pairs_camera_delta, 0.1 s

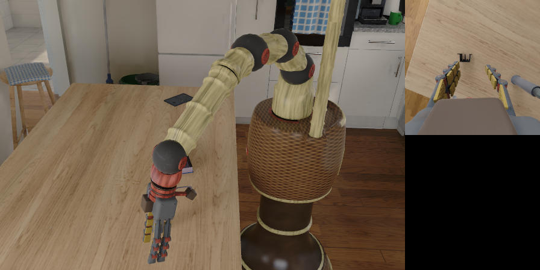R -136 299 1092, -20 89 41, -42 -46 78, 68. Base. Camera 944, 1 -87 -49

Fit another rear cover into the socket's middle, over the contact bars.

position x=-3 y=+40 z=-5 rotation rx=-1.5 ry=+1.6 rz=+3.2
